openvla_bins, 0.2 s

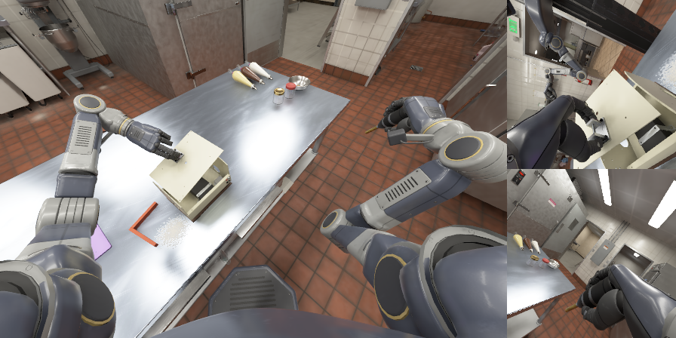R 387 -135 479, 11 -1 99, 14 -99 -2, 27, tips 14 27 124, 24 69 125, 7 70 125, -10 43 56, -22 42 51. L -288 -57 599, 47 26 84, -76 -38 53, 31, tips 16 -24 124, 23 -69 125, 7 -70 125, -10 -43 56, -22 -42 51. Base. Camera 676, 0 -59 -81

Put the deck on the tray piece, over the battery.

128 128 128 128 128 128 34 128 128 128 128 128 128 128 128 128 128 128 128 128 128 128 129 130 130 128 128 128 43 128 128 128 128 128 128 128 128 128 128 128 128 128 128 128 128 128 128
